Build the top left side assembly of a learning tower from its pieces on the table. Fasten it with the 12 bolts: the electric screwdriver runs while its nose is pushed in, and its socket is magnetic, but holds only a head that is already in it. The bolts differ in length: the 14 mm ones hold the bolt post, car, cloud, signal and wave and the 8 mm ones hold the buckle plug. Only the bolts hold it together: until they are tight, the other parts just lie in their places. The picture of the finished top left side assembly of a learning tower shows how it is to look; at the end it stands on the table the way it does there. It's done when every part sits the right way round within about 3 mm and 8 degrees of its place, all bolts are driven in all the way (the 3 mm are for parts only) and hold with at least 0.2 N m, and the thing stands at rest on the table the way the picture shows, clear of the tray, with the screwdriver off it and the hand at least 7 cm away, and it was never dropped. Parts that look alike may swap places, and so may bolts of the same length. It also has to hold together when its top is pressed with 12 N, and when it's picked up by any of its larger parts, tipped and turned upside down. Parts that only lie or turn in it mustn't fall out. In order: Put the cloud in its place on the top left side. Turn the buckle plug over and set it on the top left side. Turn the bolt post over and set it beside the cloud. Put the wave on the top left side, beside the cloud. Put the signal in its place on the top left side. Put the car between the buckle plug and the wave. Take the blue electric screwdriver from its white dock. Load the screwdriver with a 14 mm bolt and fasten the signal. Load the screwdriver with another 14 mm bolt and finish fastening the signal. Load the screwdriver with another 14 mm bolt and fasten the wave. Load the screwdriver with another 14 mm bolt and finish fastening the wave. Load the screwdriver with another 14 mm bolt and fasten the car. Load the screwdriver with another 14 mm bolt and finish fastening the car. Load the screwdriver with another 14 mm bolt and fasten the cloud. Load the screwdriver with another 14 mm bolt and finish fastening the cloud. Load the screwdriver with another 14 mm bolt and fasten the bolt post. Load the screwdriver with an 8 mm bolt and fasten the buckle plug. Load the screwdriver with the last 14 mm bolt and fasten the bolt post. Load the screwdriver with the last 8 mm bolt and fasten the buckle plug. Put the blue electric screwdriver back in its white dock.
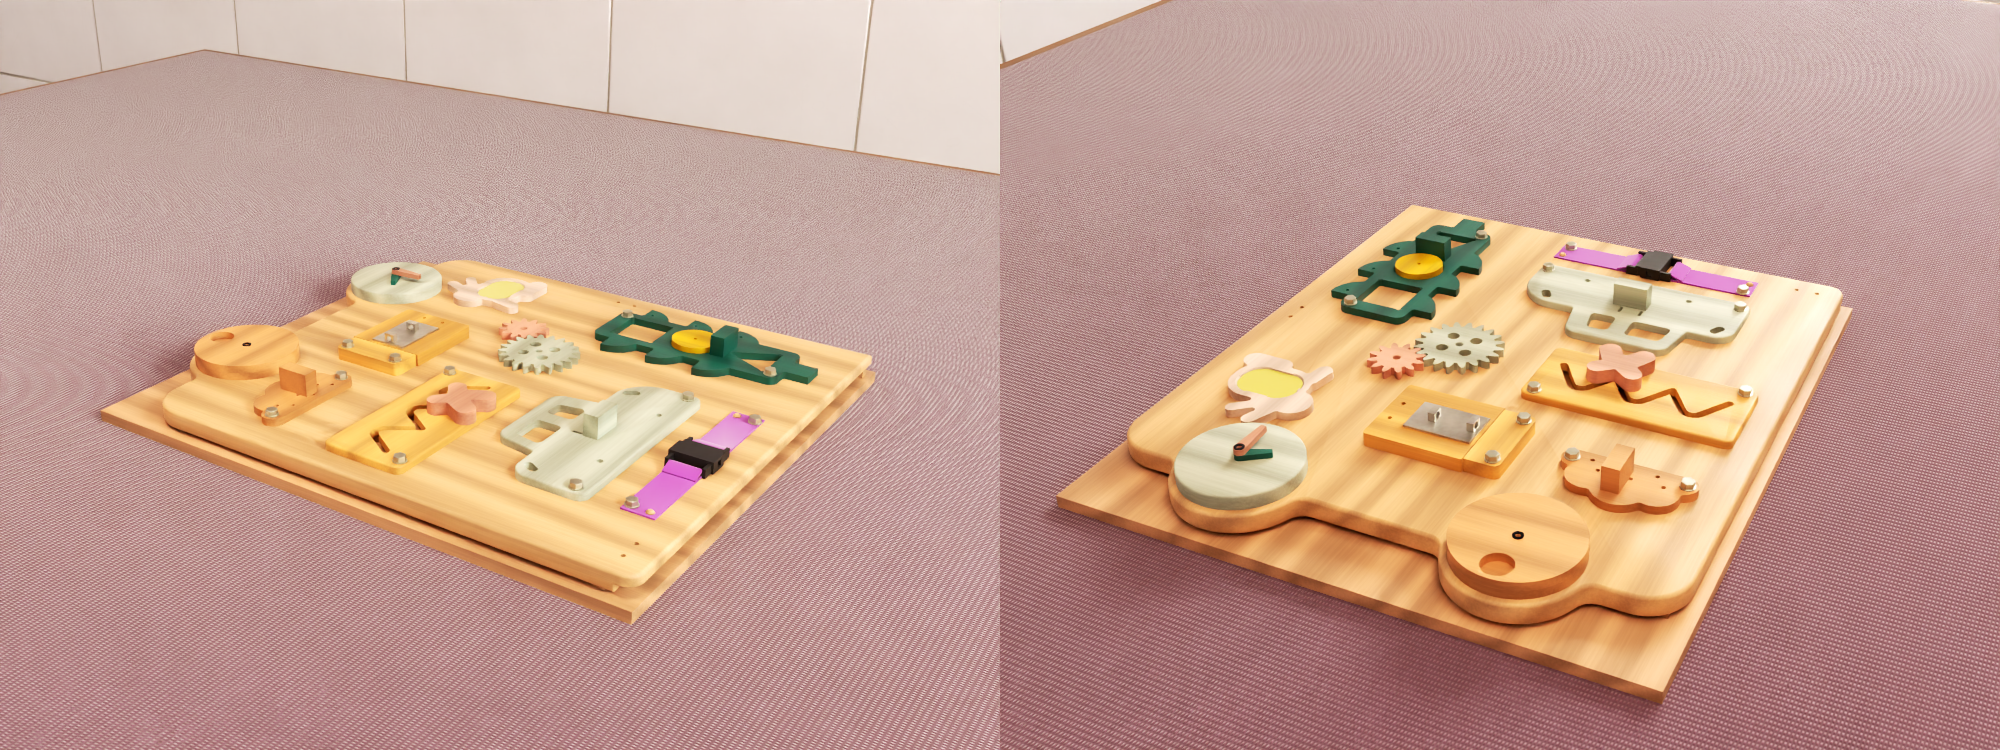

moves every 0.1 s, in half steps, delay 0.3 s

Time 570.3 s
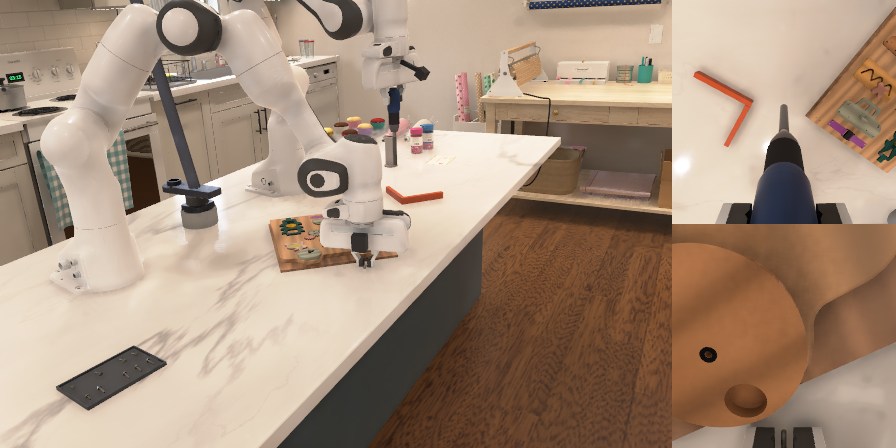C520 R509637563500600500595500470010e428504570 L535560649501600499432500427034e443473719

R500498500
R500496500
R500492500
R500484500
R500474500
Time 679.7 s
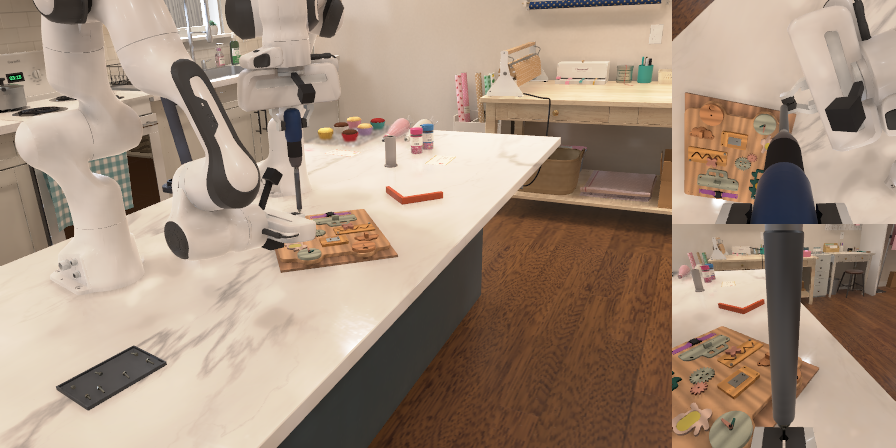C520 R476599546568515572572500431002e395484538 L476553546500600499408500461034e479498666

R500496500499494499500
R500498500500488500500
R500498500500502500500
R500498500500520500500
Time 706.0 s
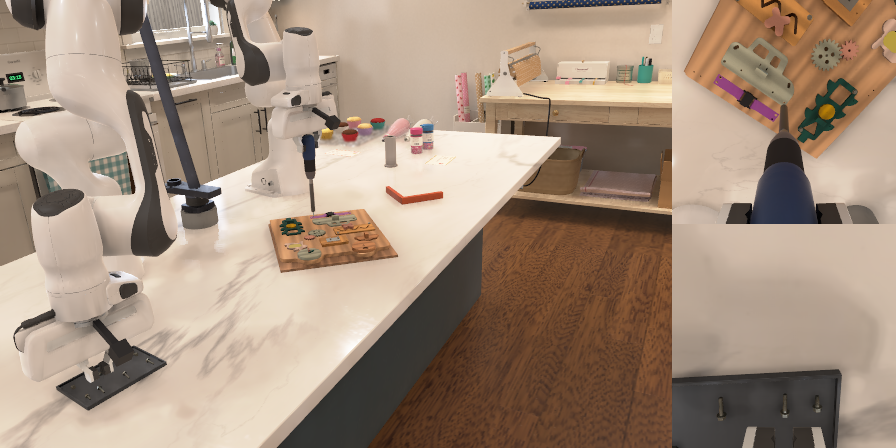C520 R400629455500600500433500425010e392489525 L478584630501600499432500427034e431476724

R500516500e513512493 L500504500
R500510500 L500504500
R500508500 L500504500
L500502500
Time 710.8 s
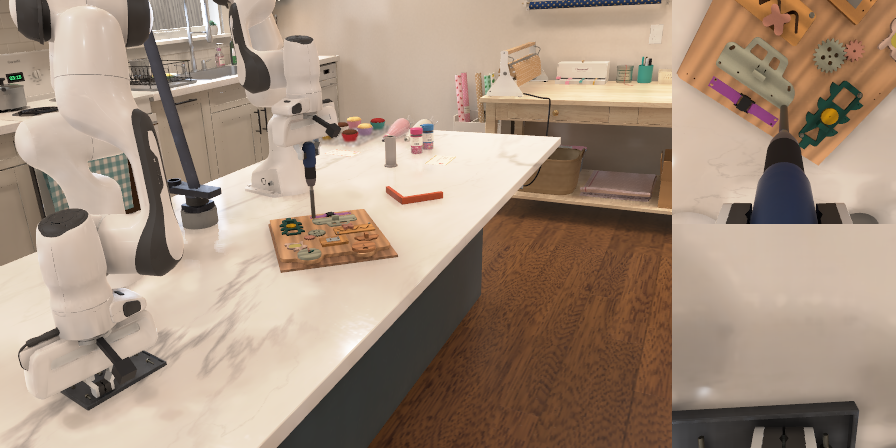C520 R399636455500600500433500426002e395494521 L478589630501600499432500427034e434475721

R500482500
R500472500
R501466499
R501470499
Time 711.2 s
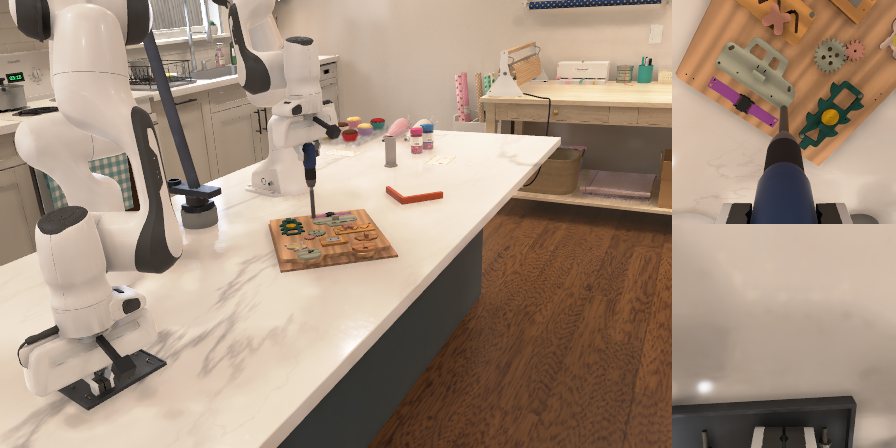C520 R399634455501600500433500426002e395493521 L478589630500600500432500427034e433475720

R500480500
R499488501
hold
L500508503
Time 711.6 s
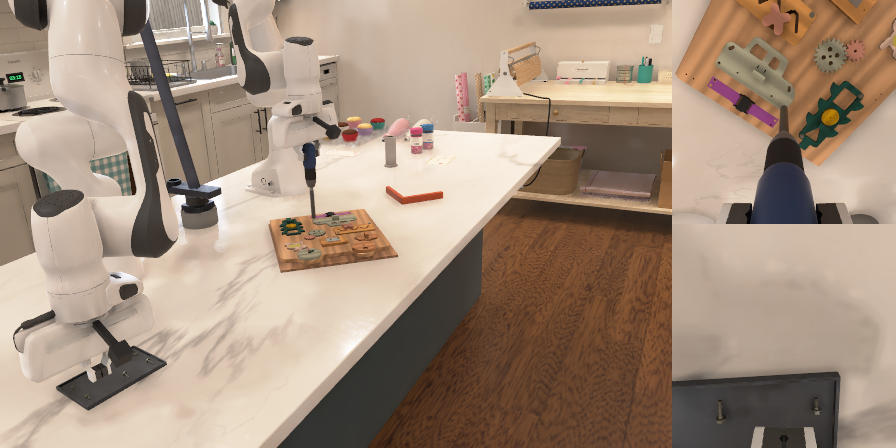C520 R400628455501600500433500426002e393489526 L478589630501600500432500427034e433475720

hold
hold
hold
hold
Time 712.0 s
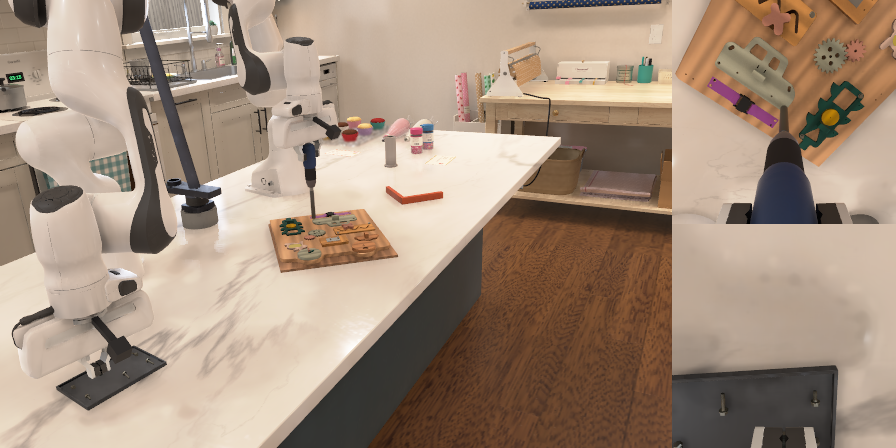C520 R399627455500600500433500426002e392488527 L478590630500600499432500427034e433475720

hold
hold
L500508500
hold
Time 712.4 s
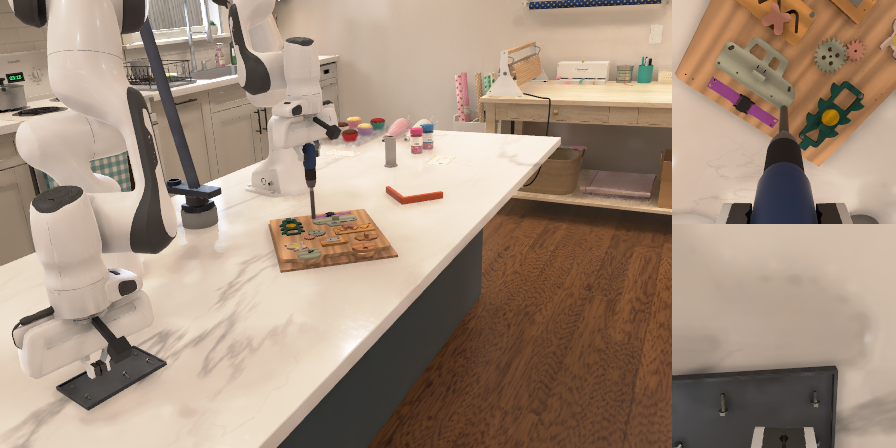C520 R399627455501600500433500426002e392488527 L478590630500600499432500427034e433475720

hold
hold
hold
hold
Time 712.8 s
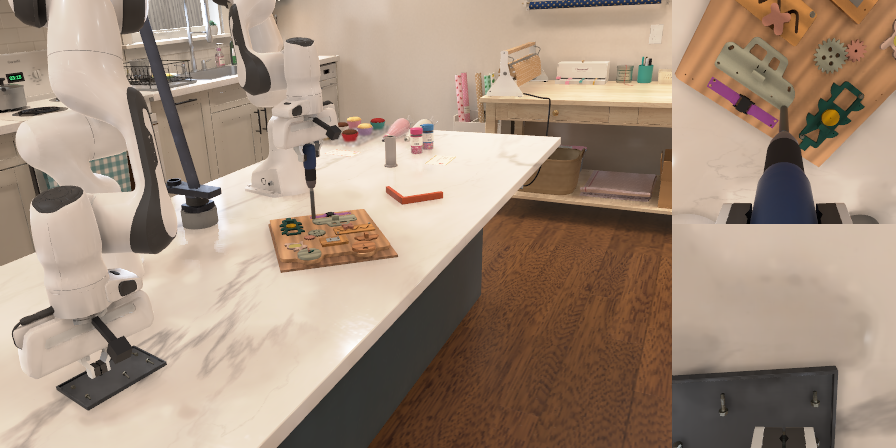C520 R399627455500600500433500426002e392488527 L478590630500600500432500427034e434475719

hold
hold
L499508501
hold
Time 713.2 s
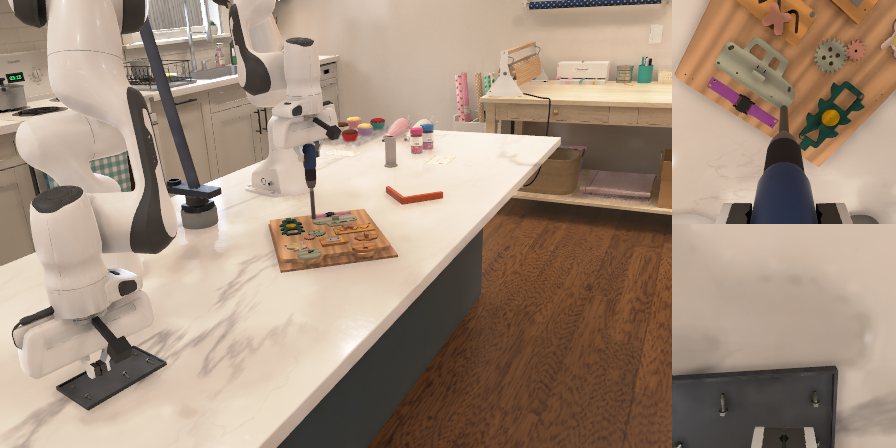C520 R399627455500600500433500426002e392488527 L478590630500600500432500427034e434475719

hold
hold
hold
hold
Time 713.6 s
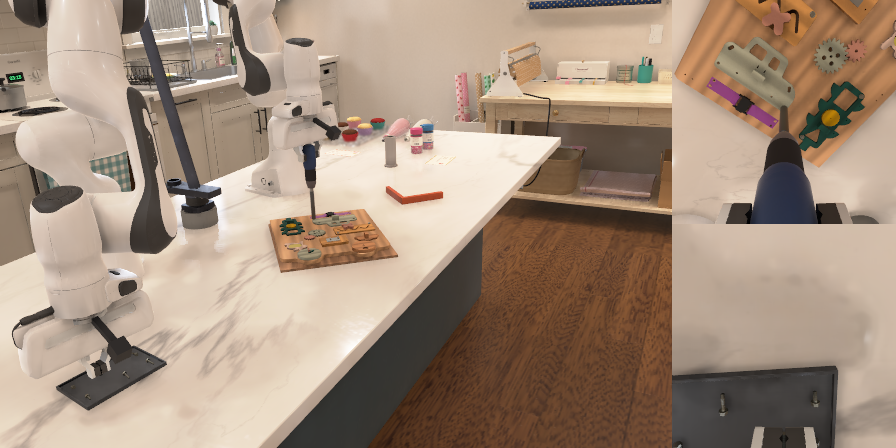C520 R399627455500600500433500426002e392488527 L478590630501600500432500427034e434475719

L500508503
hold
hold
hold
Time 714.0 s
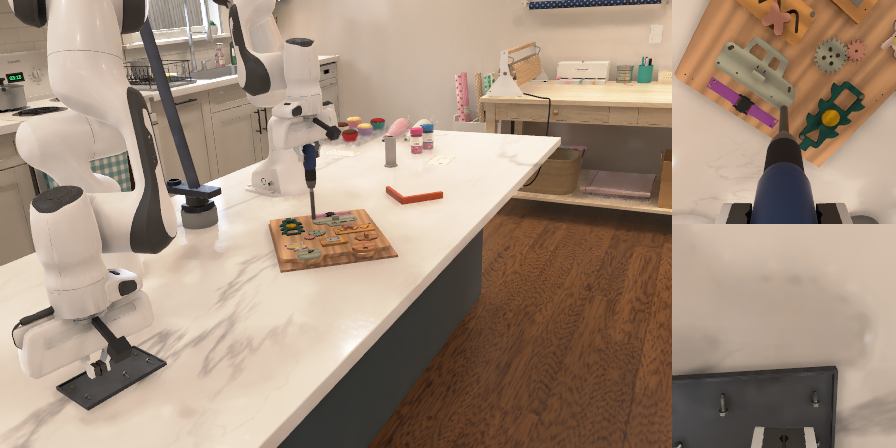C520 R399627455501600500433500426002e392488527 L478590630501600500432500427034e434475719

L500508500
hold
hold
hold
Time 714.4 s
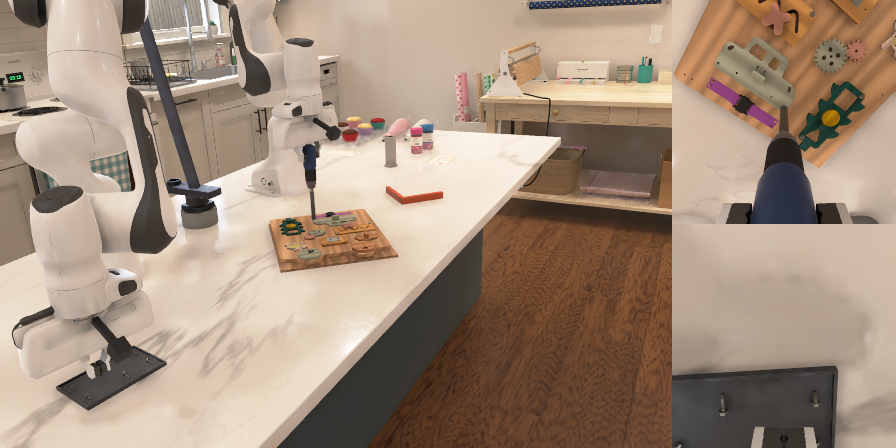C520 R399627455501600500433500426002e392488527 L478590630500600499432500427034e434475719

hold
L499508501
hold
hold
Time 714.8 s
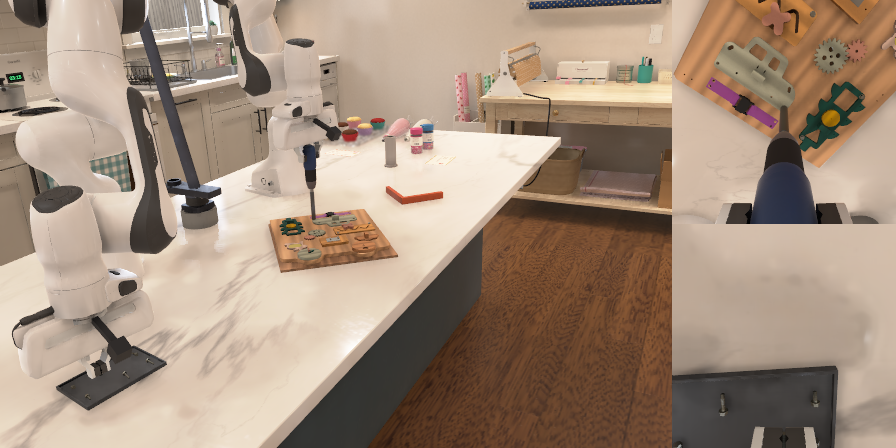C520 R399627455500600500433500426002e392488527 L478590630500600500432500427034e434475719

hold
hold
hold
hold
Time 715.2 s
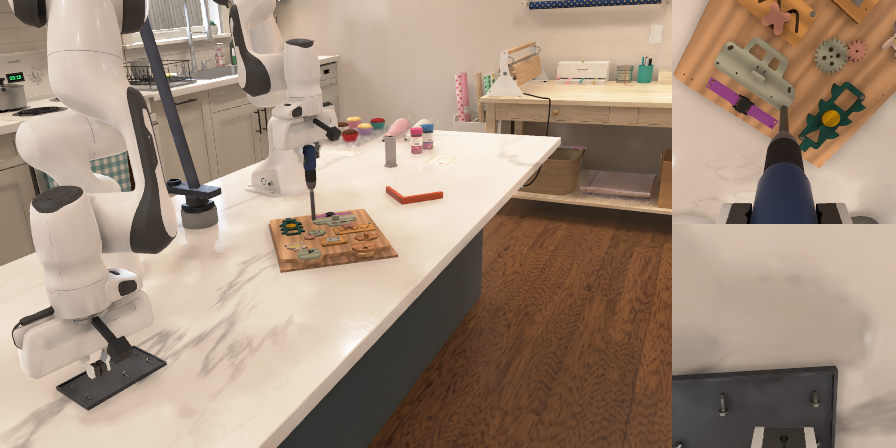C520 R399627455501600500433500426002e392488527 L478590630500600500432500427034e434475719

hold
hold
hold
hold
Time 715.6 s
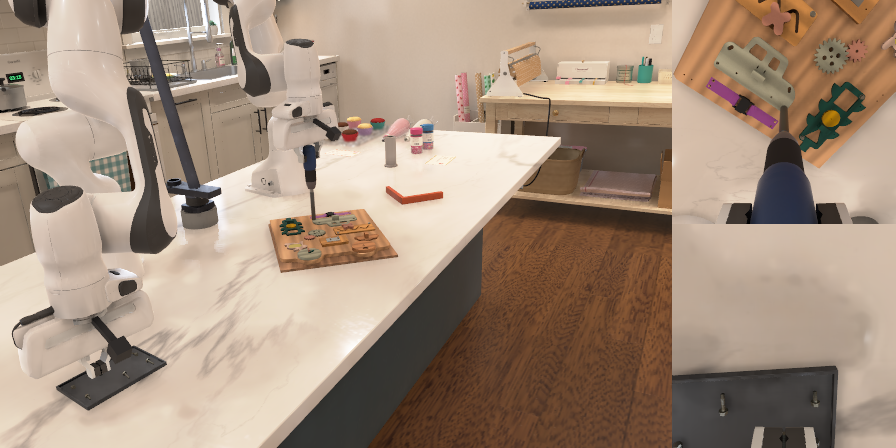C520 R399627455501600500433500426002e392488527 L478591630500600500432500427034e434475719

hold
hold
hold
hold
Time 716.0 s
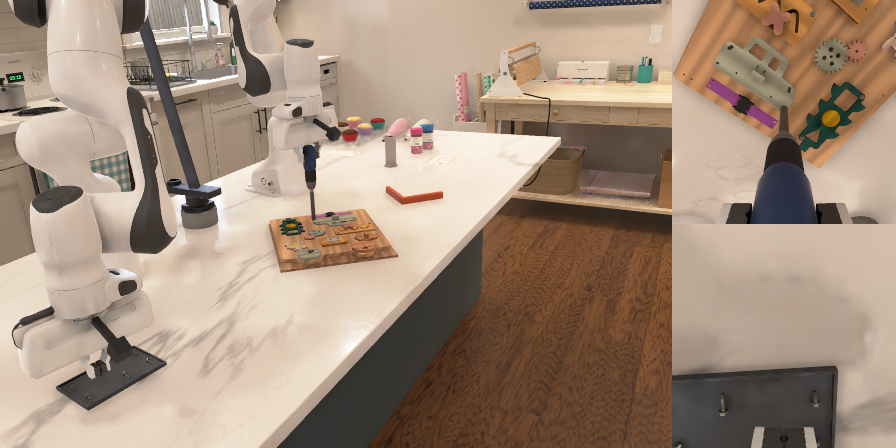C520 R399627455501600500433500426002e392488527 L478591630500600500432500427034e434475719

L500504503
L500498503
L499492501
L500484500
L501472501
L501462501
L500460500
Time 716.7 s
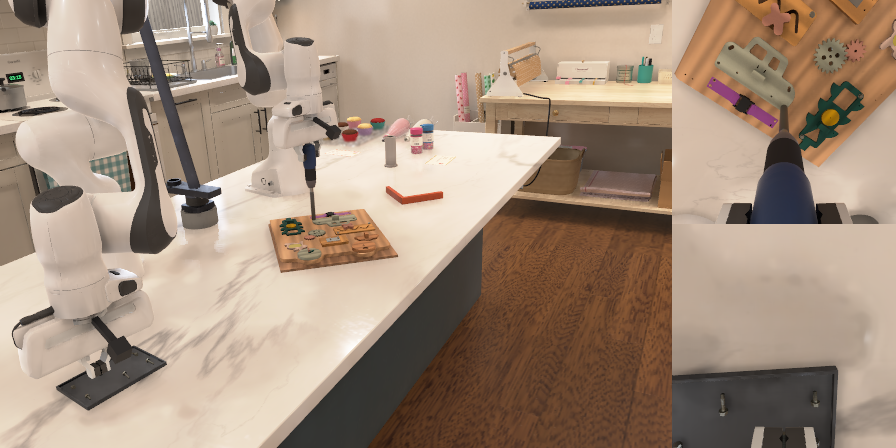C520 R399627455501600500433500426002e392488527 L478590630500600499432500427034e433475720

L499464499
L499472499
L500484500
hold
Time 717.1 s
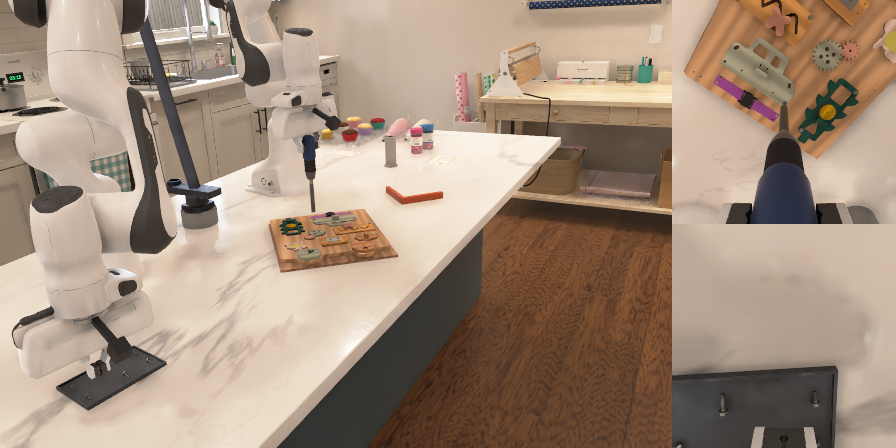C520 R399627455501600500433500426002e392488527 L478583631501600499432500427034e429476724

hold
hold
hold
hold
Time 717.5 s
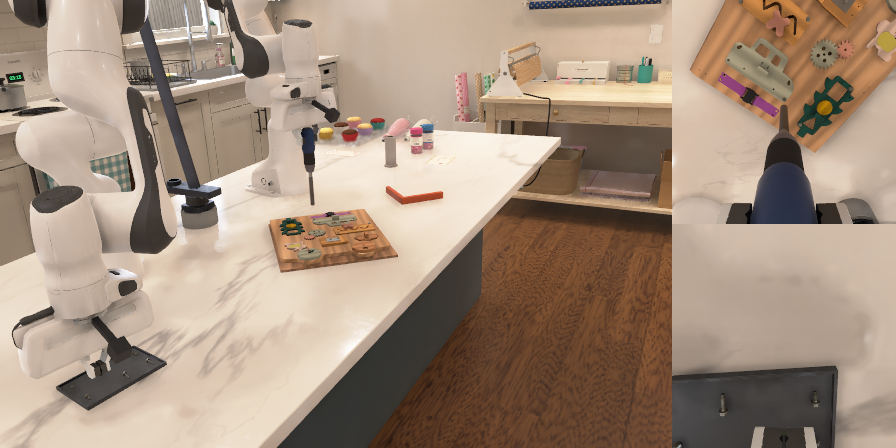C520 R399627455500600500433500426002e392488527 L478579631500600499432500427034e428477726

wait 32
R501500501 L500498497
R510498510504506499500 L503496486
R520496522508512494500 L507494467500498500500
R532494539515520490500 L509492442
R543492553522528486500 L512490422500498500500
R555488564528534483500 L511486408
R559488574532538481500 L511486399497498500500
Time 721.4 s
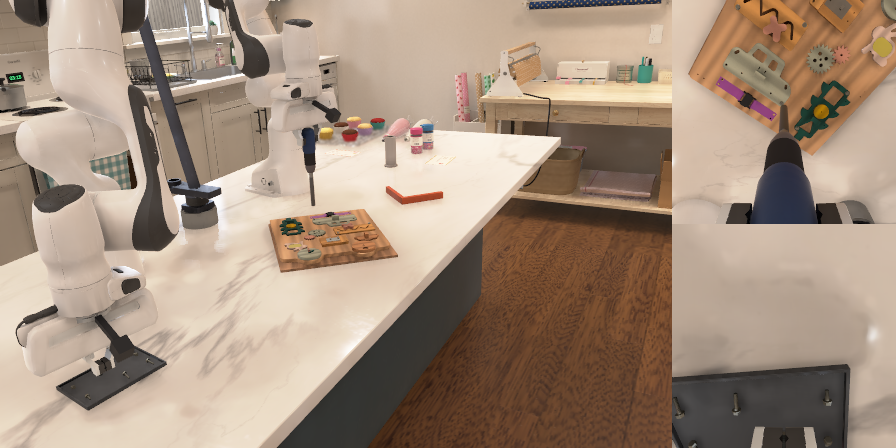C520 R402627457502600503430504429002e392487528 L479579627501600499433500426034e430476723

R562486577535538484500 L508486394497496500500
R563486575538538484500 L507486392
R563486573539536485500 L507484392499498501500
R563486573541536487500 L507484392499498501500
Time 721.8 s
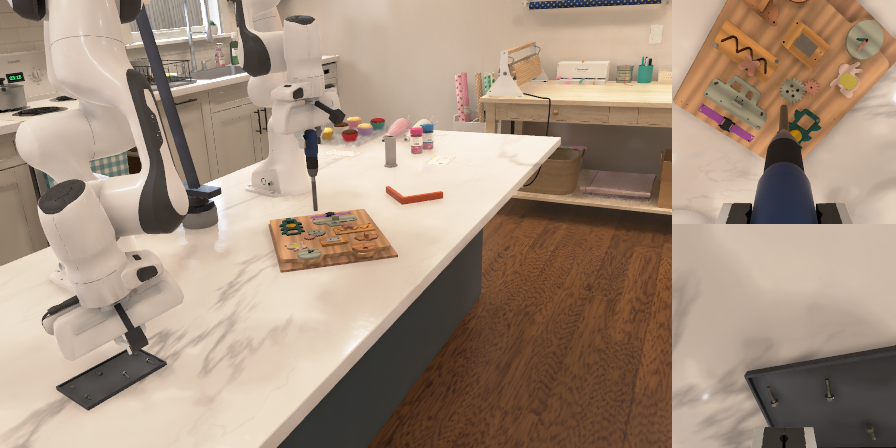C520 R412625470517597519416524451002e389484531 L481577608501600500434501425034e445473710

R562486574544534489500 L503482394497496500500
R561486575544532492500 L498482395497496500500
R562484574545530494500 L493480395497496500500
R562484574547530495500 L489480397499496501500
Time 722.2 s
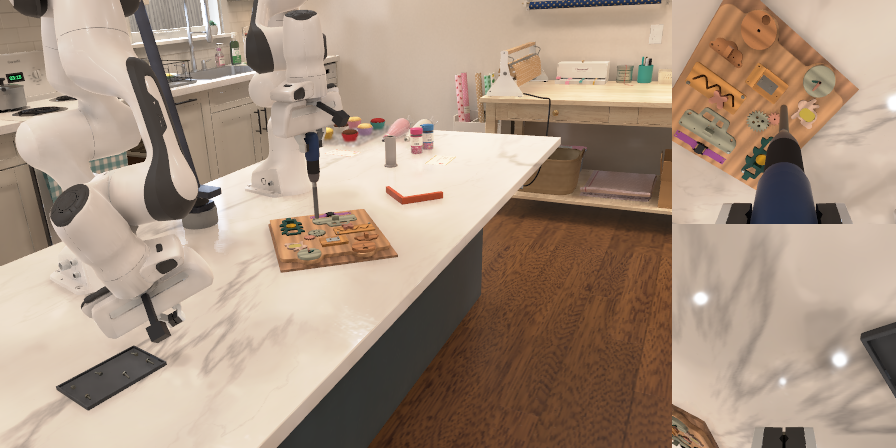C520 R426622486534586537410542485002e388483534 L482573586500600500436501424034e468477696

R559486574549528495500 L483478400500496500500
R559486574551526496500 L479478410499496499500
R560486573551522499500 L478480428497496500500
R562486574551520499500 L479482447
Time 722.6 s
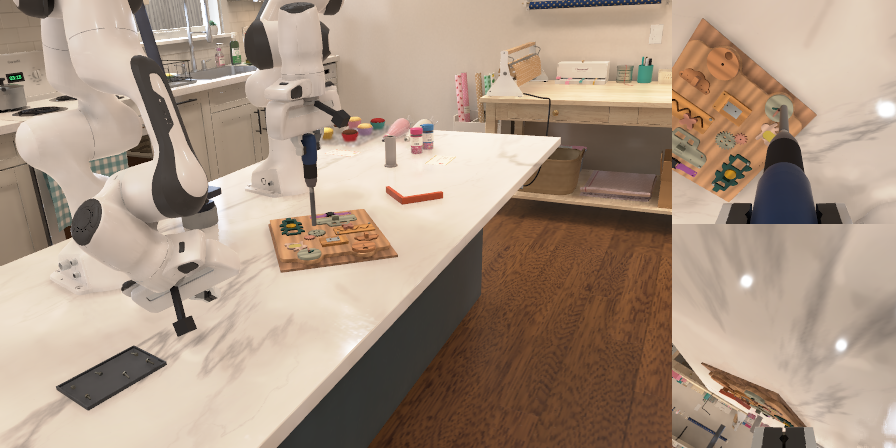C520 R439619502548570553413544520002e390483535 L482569564500600500438500421034e481488680

R562486574552518501500 L484490468499498499500
R560484573552516501500 L490494485
R558486570551514502500 L496496496
R552488564547512501500
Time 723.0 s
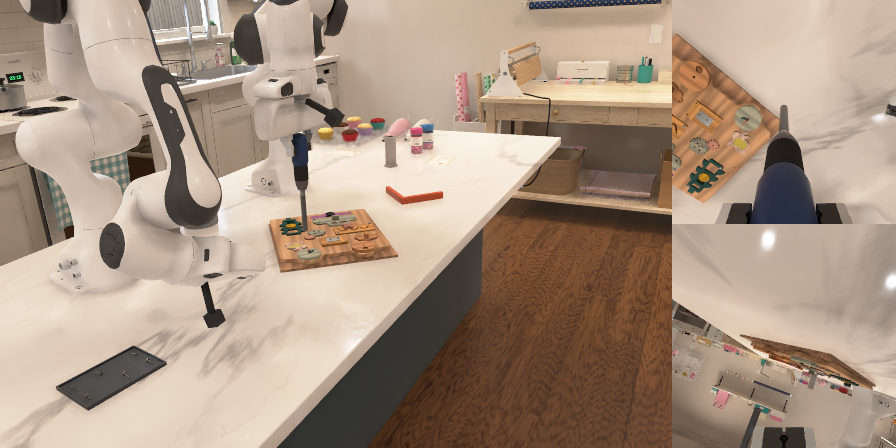C520 R452616518559548565419532550002e394485533 L478566548500600500441500419034e482498667

R543490553537508502500 L497498500
R533494541527504501500
R522498524514502500500
R510502513
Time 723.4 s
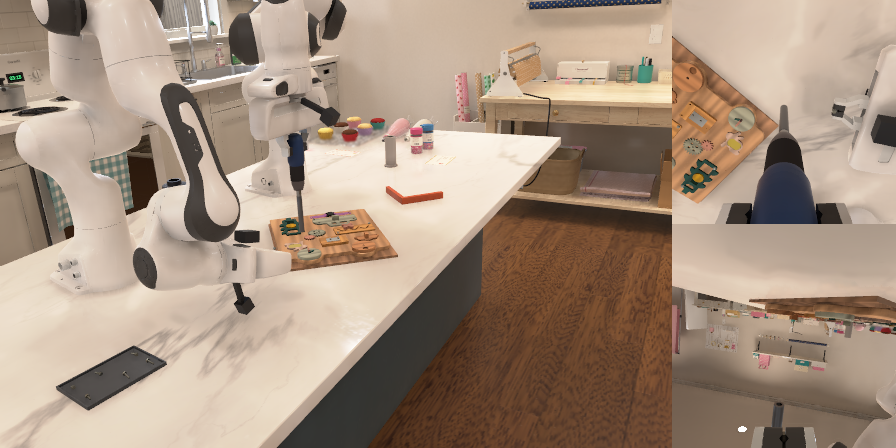C520 R464613533565524572425509566002e400490530 L476565546501600500441500419034e481499665

R504500504
hold
hold
hold
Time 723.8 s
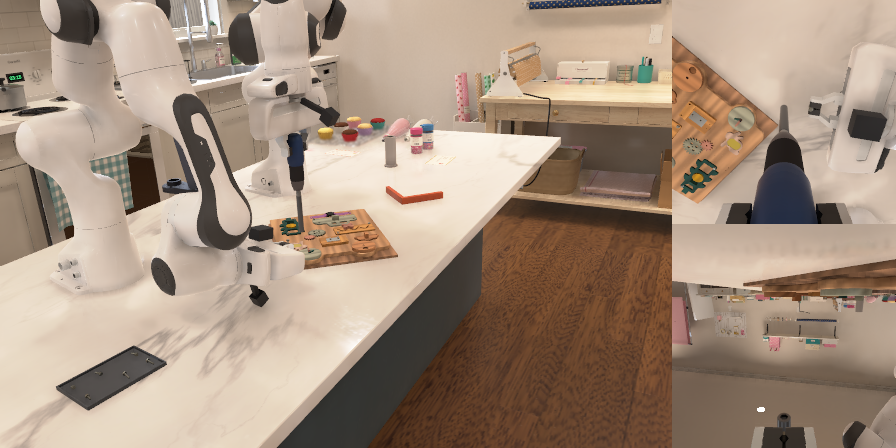C520 R470612539567515573426500567002e403492529 L476565546501600500441500419034e481499665

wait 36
R504500504
R509500508500502500500
R516500518
R524500527500502500500
R526500528500502500500
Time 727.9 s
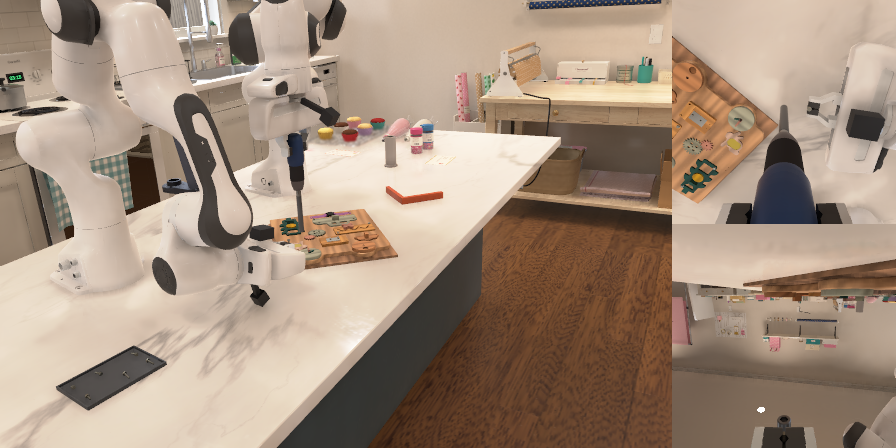C520 R470612539567515573426500568002e403492530 L476565546501600500441500419034e481499665

R519500521
R512498514500502500500
R506496508
R503494503
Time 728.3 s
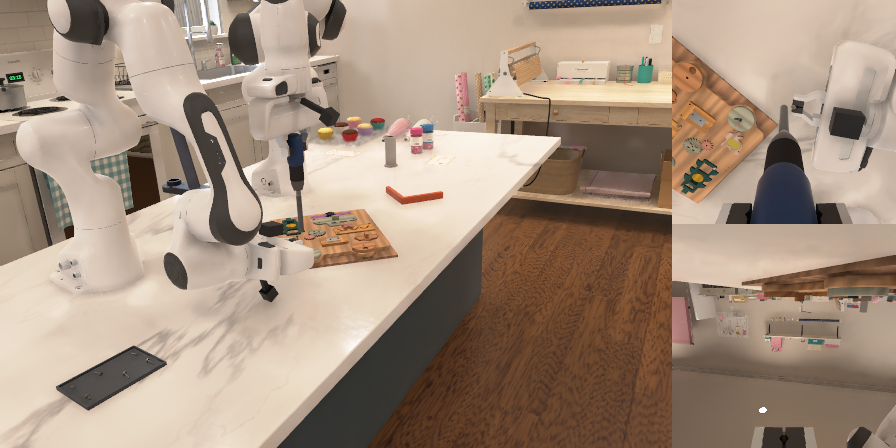C520 R475612544568515572427500569002e404492531 L476565546501600500441500419034e481499665

R501494501
R500496500
R500496500
hold
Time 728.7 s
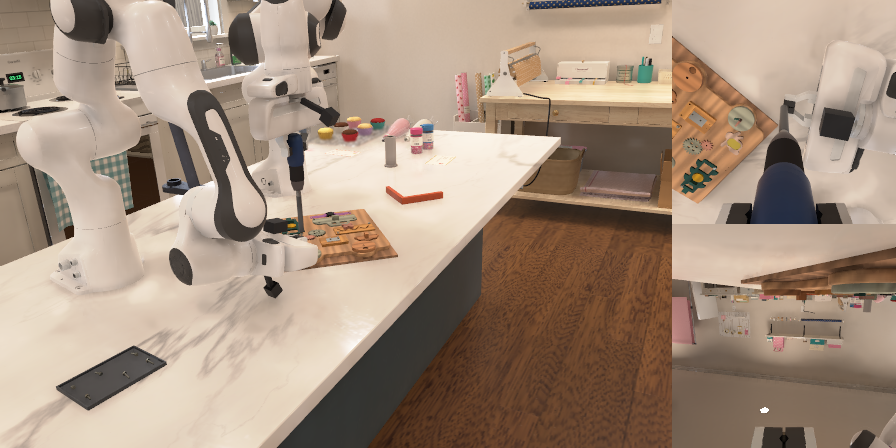C520 R476611546568515571428500569002e405491533 L476565546501600500441500419034e481499665

R501496499
R500496500500494500500
R500496500500488500500
R500498500500498500500
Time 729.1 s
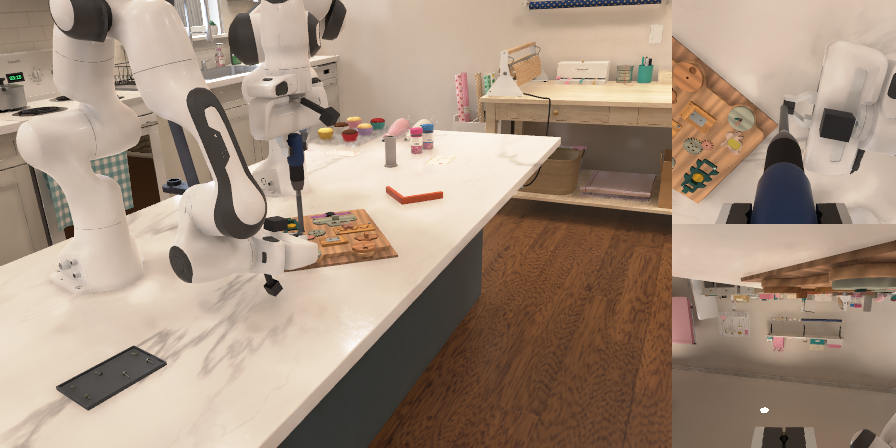C520 R476610546568515571428500569002e404491533 L476565546501600500441500419034e481499665

R500498500500518500500
R500496500500518500500
R500496500500500500500
R500498500500490500500
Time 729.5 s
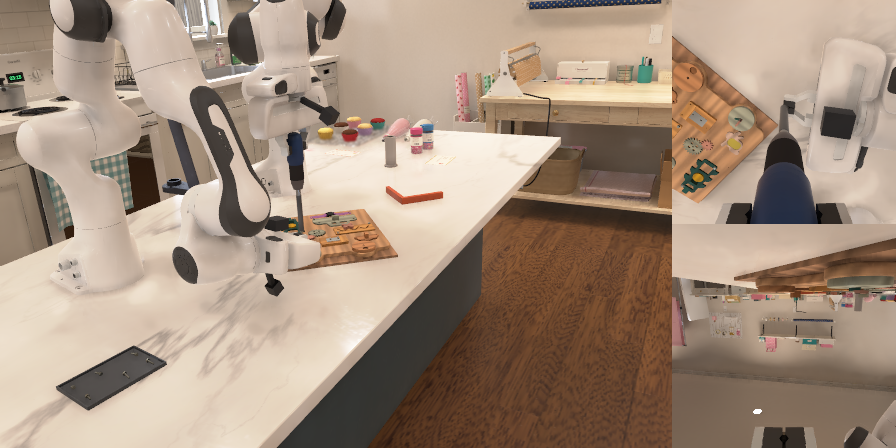C520 R476610546566515574425500567002e404491533 L476565546501600500441500419034e480499665

R500498500
hold
hold
R500498500
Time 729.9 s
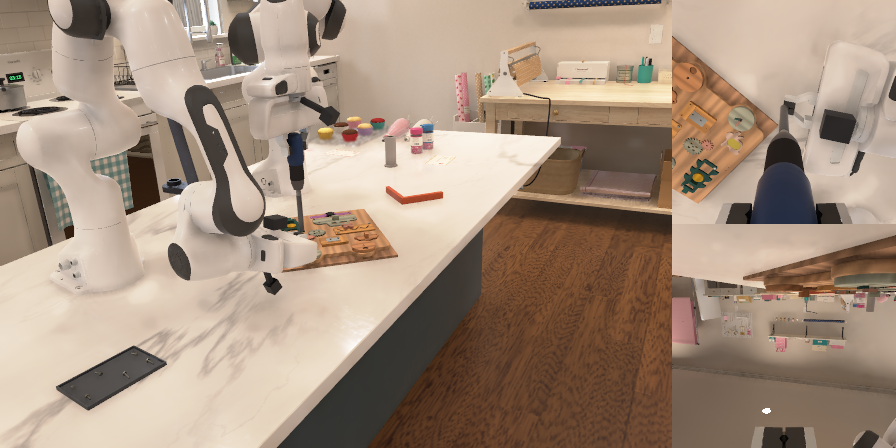C520 R476610546569516571428500570002e404490534 L476565546501600499441500419034e480499665

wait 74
R500498500501500499514
R500498500501500499511
R500500500500500500500
hold
hold
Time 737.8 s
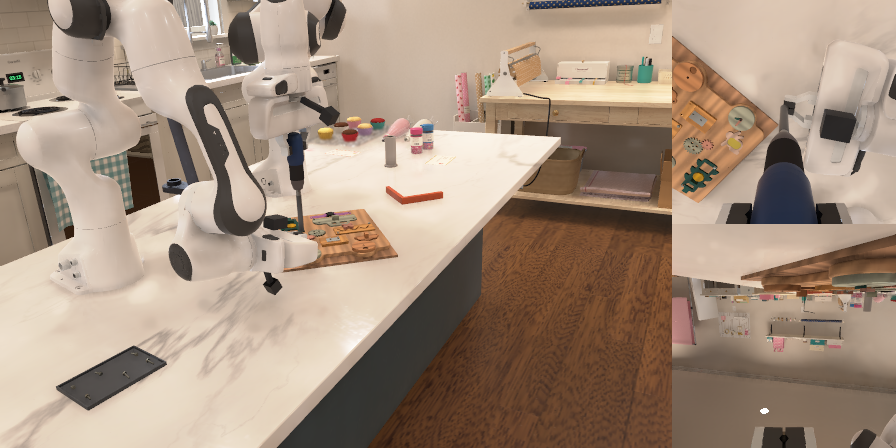C520 R476610546568515571428500569002e404490533 L476565546501600500441500419034e481499665

hold
R499502499
R496502496 L501496501
R489502489 L503496503
R480502478494498500500 L507498510
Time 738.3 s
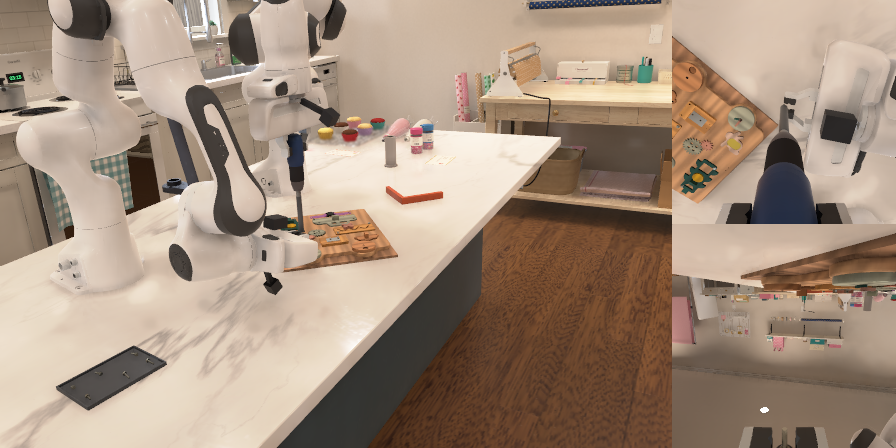C520 R476610546568515571428500569013e404490534 L476565546501600500441500419034e481499665

R470504465487498499497 L513498521
R460506453476496499507 L520500539500502500500
R451510444465492499500 L525502558e512462551
R445512436455488498500 L529506576500502500500
